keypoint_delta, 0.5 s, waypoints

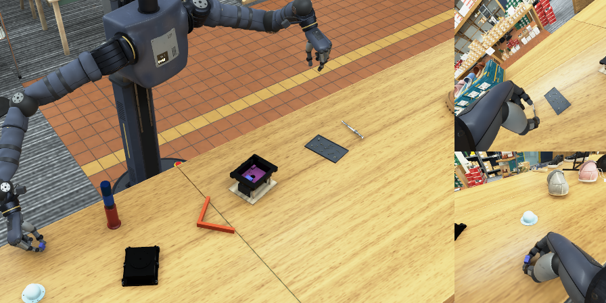R -621 1394 1082, 65 76 -2, -20 15 -97, 2, tips 15 35 124, 16 59 125, 6 44 64, -10 41 57, -22 41 52. L 323 1093 1684, 0 100 0, -66 0 76, 16, tips 15 -25 125, 15 -69 125, 7 -43 74, -10 -40 66, -22 -39 59. Base. Camera 1415, 0 67 74, 100 1 0

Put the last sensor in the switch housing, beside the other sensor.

R500480502499501496501499504t501508498i501492498m500501500r500500500l500501499 L500500500498500504504500497t500500500i500500500m499500500r500499499l500500500 B500500500
